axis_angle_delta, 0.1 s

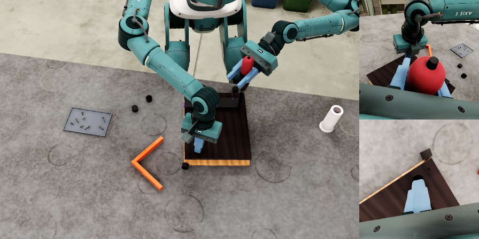R 620 -124 819, 17 -7 -98, -44 -90 -1, 0. L 486 -1 977, 54 -77 -35, -83 -55 -7, 34. Base. Camera 1154 -239 1830, -54 6 -84, 10 100 0

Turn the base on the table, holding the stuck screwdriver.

right position: -0.1 -0.1 -0.6; rotation: -0.13 0.99 -0.03 0.7; gripper: 0.0
left position: 0.0 0.1 -0.1; rotation: 0.39 0.92 0.06 1.3; gripper: 1.0
base: 0.0 0.0 0.0
